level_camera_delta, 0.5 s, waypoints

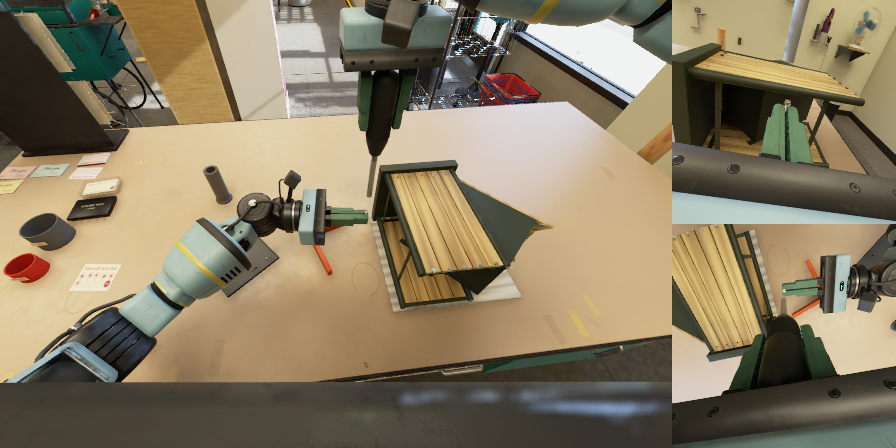R 62 197 342, 0 100 1, -99 0 -11, 36. L 52 403 333, 100 0 -2, -2 0 -100, 2. Base. Head 0 52. Camera 571, 0 79 62, 100 0 0

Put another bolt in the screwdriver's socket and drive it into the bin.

R498496499500500500490 L500497501500500500498 B500500500
